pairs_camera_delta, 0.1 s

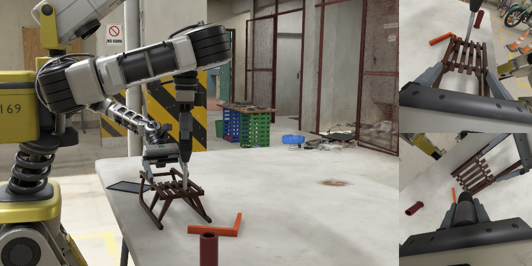R -38 2 1175, -1 99 16, 2 -16 99, 37. L -94 130 1315, 31 64 -70, -93 6 -35, 103. Base. Camera 447, 0 -99 -16

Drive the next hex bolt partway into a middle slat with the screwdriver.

R: position x=+3 y=-8 z=-1 rotation rx=+0.3 ry=+0.1 rz=-0.4 grip=-10 | L: position x=+0 y=+4 z=+2 rotation rx=+0.6 ry=+0.0 rz=+0.3
